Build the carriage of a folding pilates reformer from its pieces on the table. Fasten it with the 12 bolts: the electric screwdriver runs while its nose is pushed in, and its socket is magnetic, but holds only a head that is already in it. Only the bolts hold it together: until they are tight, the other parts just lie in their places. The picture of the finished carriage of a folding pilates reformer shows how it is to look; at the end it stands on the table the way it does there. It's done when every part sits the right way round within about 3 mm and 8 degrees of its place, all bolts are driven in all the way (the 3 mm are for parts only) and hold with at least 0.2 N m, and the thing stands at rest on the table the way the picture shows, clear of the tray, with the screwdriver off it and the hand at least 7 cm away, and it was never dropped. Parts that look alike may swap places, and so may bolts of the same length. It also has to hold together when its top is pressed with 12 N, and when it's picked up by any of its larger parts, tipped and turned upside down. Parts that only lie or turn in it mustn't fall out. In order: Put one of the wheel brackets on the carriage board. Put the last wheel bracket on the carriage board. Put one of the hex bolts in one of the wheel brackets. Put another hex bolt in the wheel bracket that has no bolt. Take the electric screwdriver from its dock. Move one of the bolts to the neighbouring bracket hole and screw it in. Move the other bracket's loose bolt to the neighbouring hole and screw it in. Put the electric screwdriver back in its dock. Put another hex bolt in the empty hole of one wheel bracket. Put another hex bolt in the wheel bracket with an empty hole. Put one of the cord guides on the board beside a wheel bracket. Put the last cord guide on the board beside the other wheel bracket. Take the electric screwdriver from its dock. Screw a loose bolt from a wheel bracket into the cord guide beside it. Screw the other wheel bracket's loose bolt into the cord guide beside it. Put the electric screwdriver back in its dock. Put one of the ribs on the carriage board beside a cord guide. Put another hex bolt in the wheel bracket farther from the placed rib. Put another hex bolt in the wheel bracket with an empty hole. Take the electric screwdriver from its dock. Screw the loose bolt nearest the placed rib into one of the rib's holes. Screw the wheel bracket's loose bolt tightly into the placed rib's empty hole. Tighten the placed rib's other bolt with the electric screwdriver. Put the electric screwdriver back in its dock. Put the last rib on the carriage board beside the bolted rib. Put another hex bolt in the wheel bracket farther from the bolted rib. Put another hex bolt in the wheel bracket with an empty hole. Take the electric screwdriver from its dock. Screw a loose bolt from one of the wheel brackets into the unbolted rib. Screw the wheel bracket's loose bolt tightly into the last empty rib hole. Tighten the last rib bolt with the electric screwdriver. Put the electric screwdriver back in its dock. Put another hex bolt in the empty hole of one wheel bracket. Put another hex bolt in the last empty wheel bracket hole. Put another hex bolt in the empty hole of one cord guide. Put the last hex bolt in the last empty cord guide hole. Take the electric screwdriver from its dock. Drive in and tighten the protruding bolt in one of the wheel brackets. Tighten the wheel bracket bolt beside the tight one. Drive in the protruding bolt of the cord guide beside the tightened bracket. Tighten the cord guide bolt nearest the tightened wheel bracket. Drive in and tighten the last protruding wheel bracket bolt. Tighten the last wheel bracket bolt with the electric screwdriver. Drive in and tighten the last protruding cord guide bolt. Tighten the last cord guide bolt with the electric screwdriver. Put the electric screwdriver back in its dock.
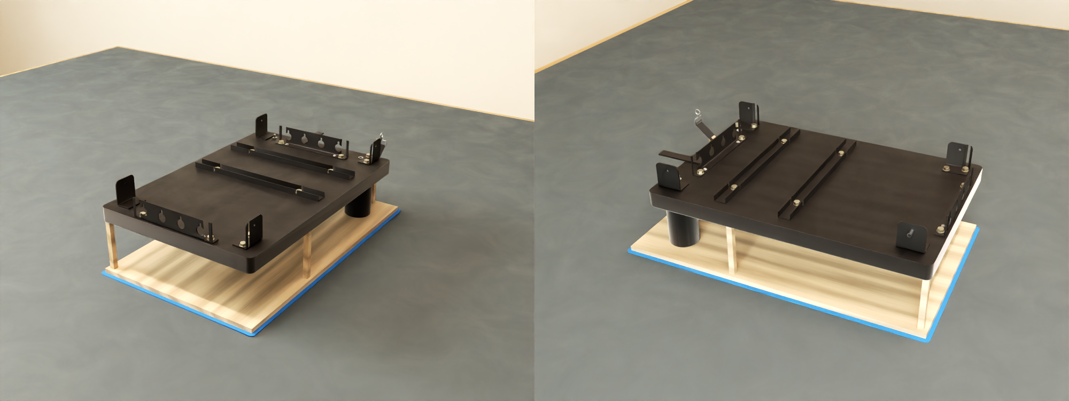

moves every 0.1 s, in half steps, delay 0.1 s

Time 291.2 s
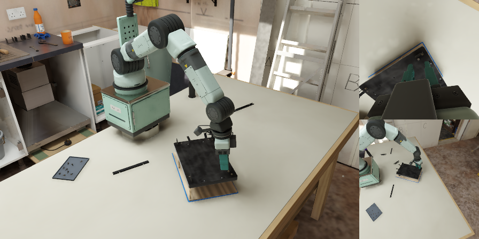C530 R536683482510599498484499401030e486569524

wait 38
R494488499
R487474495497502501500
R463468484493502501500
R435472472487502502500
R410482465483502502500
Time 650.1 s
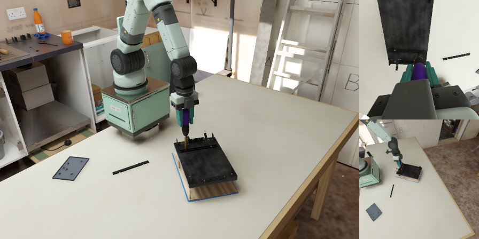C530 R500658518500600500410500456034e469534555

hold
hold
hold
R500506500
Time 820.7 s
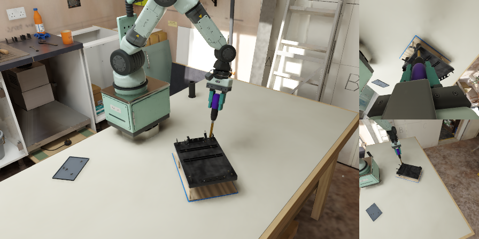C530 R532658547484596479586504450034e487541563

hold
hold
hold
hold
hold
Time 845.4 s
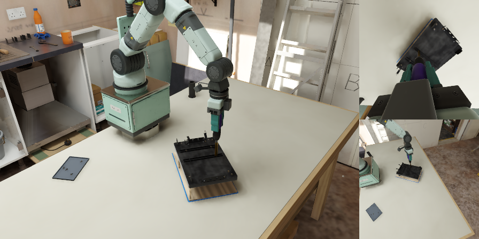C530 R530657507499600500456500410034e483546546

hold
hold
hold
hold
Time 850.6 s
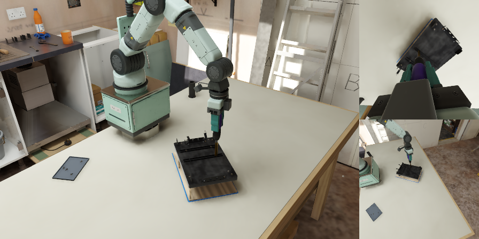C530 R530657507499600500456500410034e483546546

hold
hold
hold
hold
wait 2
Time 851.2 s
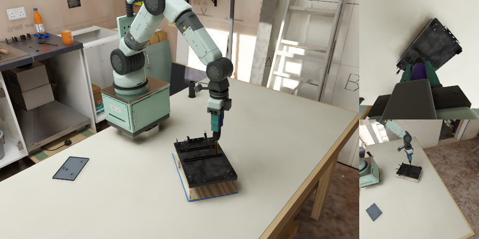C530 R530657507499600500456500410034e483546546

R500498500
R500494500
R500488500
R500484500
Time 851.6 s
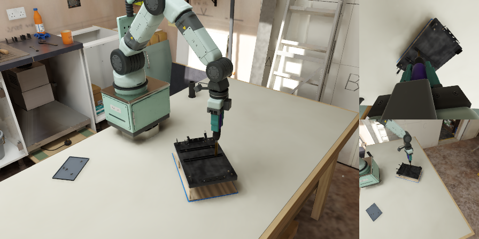C530 R530657507499600500456500410034e482545546

R501476498500502500500
R501466498
R505458487500506500500
R512460470500514500500
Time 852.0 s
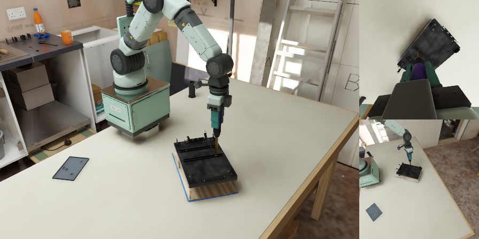C530 R530652507499600500455500411034e480543548

R521470452500524500500
R523482439500530500500
R525486431500534500500
R523486431500534500500
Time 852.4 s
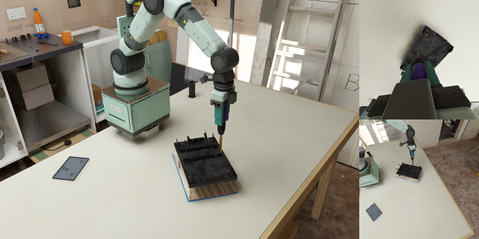C530 R535646496499600501439500421034e484548543

R521488434500532500500
R517496443498526499500
R512508459498518499500
R507520476500510500500
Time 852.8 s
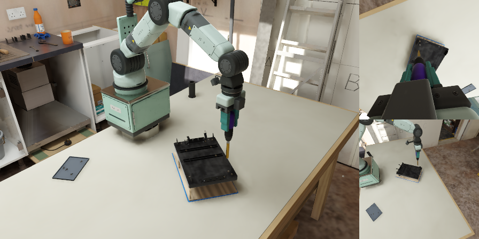C530 R539645484499600500424500435034e488556537

R503520490500506500500
hold
hold
hold
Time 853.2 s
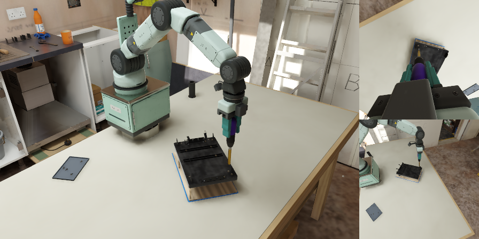C530 R539648482499600501422500438034e489557536

hold
hold
hold
hold
hold
R500500500
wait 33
R495504501500500496500
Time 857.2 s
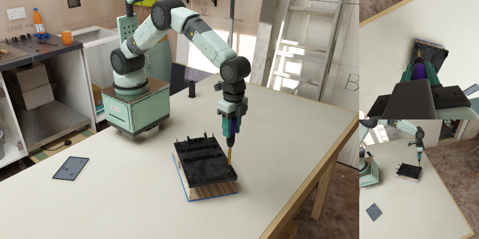C530 R539648482499600501422500438034e489557536

R484512500501500487500
R475522500499500481500
R472528500498500478500
R478528502500500484500
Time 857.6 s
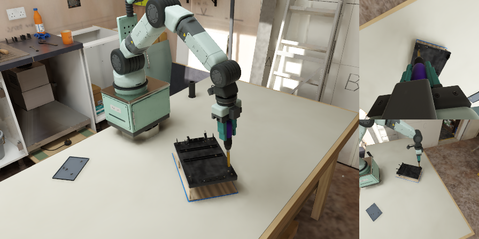C530 R535653482511599500422509438034e482554535

R489522499
R500514500499500497500
hold
hold
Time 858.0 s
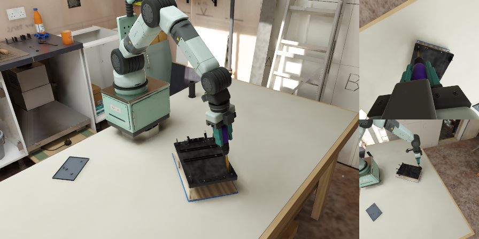C530 R534656482515599500423512438034e481554533

R500498500
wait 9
R500500500
R500502500
hold
R500500500
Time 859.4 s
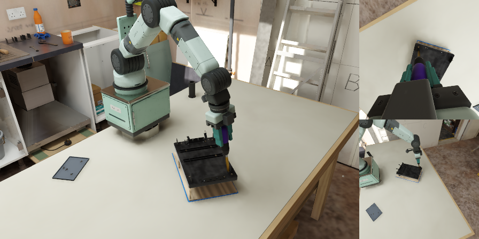C530 R534657482515599500423512438034e481554533

R500500500
hold
R500500500
hold
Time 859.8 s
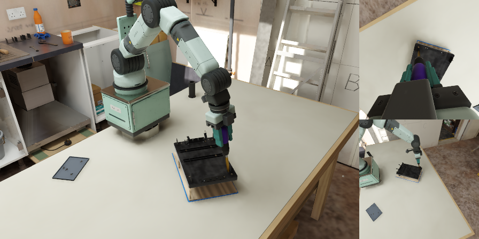C530 R534657482515599500423512438034e481554533

hold
hold
hold
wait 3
R500500500500492500500
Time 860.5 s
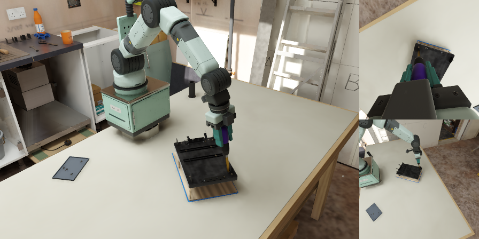C530 R534657482515599500423512438034e481554533

R500500500497476501500
R499500502495464501500
R499500502493460501500
R498500499494460499500
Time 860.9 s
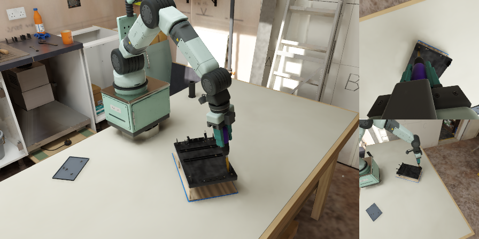C530 R534657482515599500441509420034e479554532

R498500499496460500500
R500498500495460501500
R502498501493460501500
R500498500494460499500
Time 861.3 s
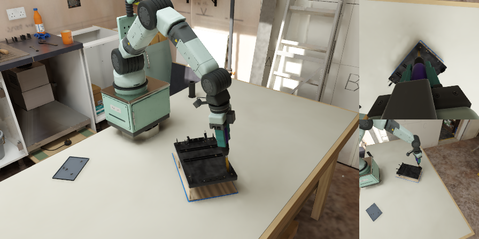C530 R534657482515599500467505406034e478554530

R500498500494462499500
R500498500493460501500
R500498500493460501500
R500498500496468500500
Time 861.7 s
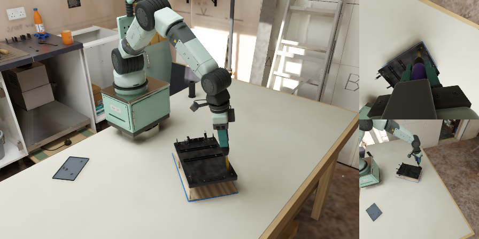C530 R534657482515599499495500400034e476555529

R500500500498482499500
hold
hold
hold
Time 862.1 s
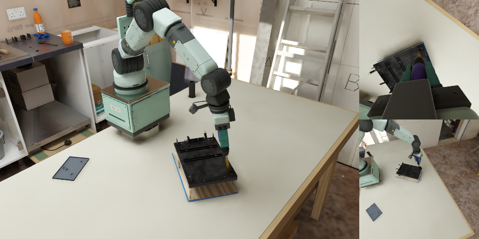C530 R534657482515599500500500400034e475555528

hold
hold
hold
hold
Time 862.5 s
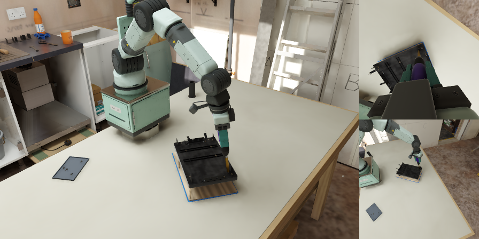C530 R534657482515599500499500400034e475555528

hold
hold
hold
hold
hold
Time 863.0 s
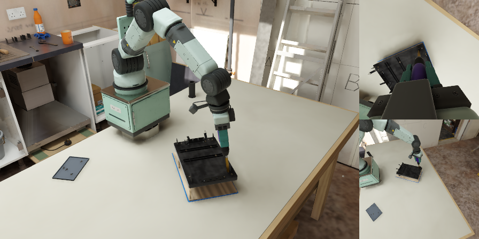C530 R534657482515599500499500400034e475555528

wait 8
R500496500
hold
R500492500
R498490499
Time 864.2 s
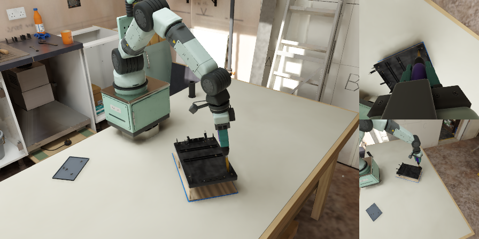C530 R534656482515599500499500400034e475555528

R498486499
R496482500500502500500
R493468501500504500500
R485460503502508501500
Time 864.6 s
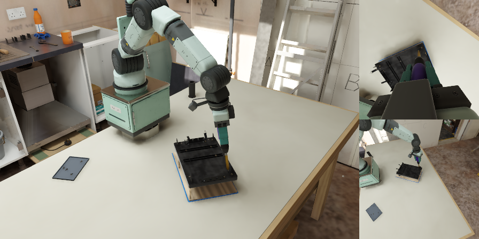C530 R533652482515599500497500400034e474553530

R473460510502518504500
R461466519503528506500
R459478527505532507500
R456488528506534506500
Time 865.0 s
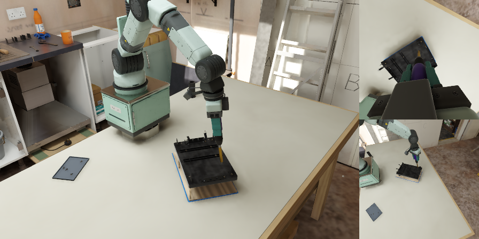C530 R525646486511599500478502403034e471546536

R458494529504534505500
R458492529503536506500
R462492531502536508500
R459490532504534509500
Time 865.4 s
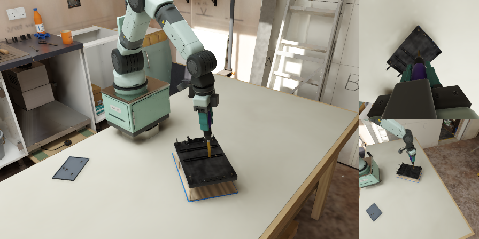C530 R516645492506600500453503412034e468541542

R451490537504534509500
R448492539502530508500
R451500537501518507500
R460510530501506505500
